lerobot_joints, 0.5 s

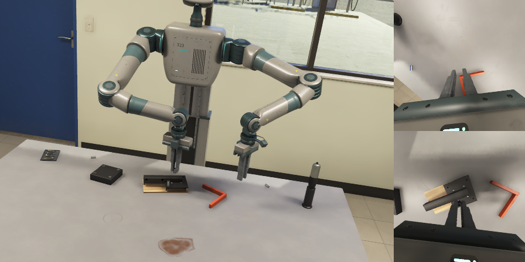R joints 65 13 -95 100 -116 84 -78, 491 26 108, 0 -1 -100, 22 98 -1, 11. L joints 80 55 -108 107 76 -67 115, 539 334 148, 0 0 -100, 85 -52 0, 21. Torso joints 847. Camera 2166 275 1020, -92 -9 -39, -14 99 10
{"right_j1.pos": 64.7, "right_j2.pos": 13.4, "right_j3.pos": -95.3, "right_j4.pos": 99.9, "right_j5.pos": -116.4, "right_j6.pos": 84.0, "right_j7.pos": -78.1, "right_grip.pos": 8, "left_j1.pos": 80.0, "left_j2.pos": 54.8, "left_j3.pos": -107.5, "left_j4.pos": 107.2, "left_j5.pos": 76.0, "left_j6.pos": -67.4, "left_j7.pos": 114.8, "left_grip.pos": 16, "t1.pos": 847.1}

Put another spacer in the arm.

{"right_j1.pos": 62.0, "right_j2.pos": 5.3, "right_j3.pos": -96.7, "right_j4.pos": 88.2, "right_j5.pos": -118.2, "right_j6.pos": 80.5, "right_j7.pos": -80.3, "right_grip.pos": 0, "left_j1.pos": 80.1, "left_j2.pos": 54.8, "left_j3.pos": -107.5, "left_j4.pos": 107.3, "left_j5.pos": 76.0, "left_j6.pos": -67.4, "left_j7.pos": 114.9, "left_grip.pos": 16, "t1.pos": 847.1}
